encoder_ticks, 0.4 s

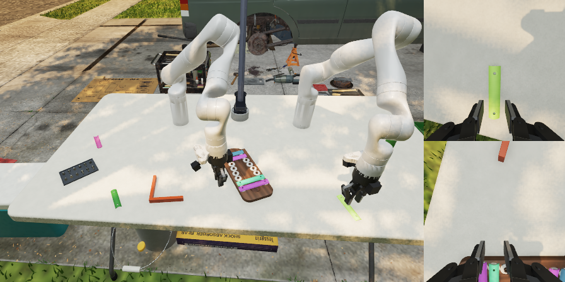R joints 50 52 46 82 -42 64 -61, 554 -83 82, -2 4 -100, -91 -41 0, 30. L joints -21 50 -25 83 24 52 -28, 602 401 60, 0 0 -100, -31 95 0, 35. Camera 1208 -29 790, -78 -9 -62, -9 100 -3
2614,2643,2575,2986,1568,2773,1356,30,1806,2617,1768,2990,2318,2645,1724,35

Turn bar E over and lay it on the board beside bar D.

2614,2643,2575,2986,1568,2773,1356,30,1807,2657,1768,2993,2347,2607,1709,23
